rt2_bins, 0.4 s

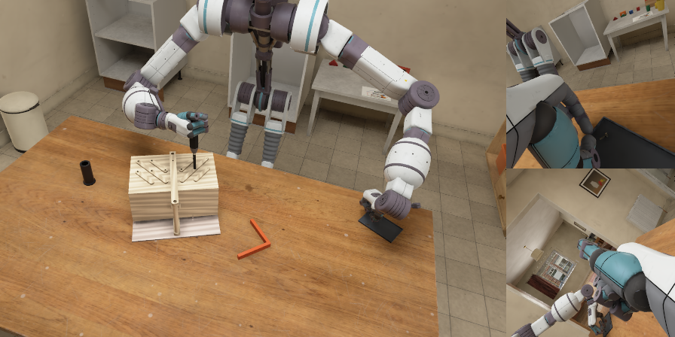R 517 -19 364, -57 82 3, 82 57 1, 0, tips 84 118 99, 32 46 75, 7 44 71. L 405 600 24, -15 4 -99, 84 53 -11, 0, tips 24 -46 134, 27 -70 136, 9 -54 93. Base. Camera 1587 381 1150, -74 -17 -65, -29 95 8

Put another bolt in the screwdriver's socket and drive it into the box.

0 128 128 128 128 128 128 255 128 128 128 128 128 128 128 128 128 119 134 115 128 128 128 254 128 128 128 128 128 128 128 128 128 128 128 128
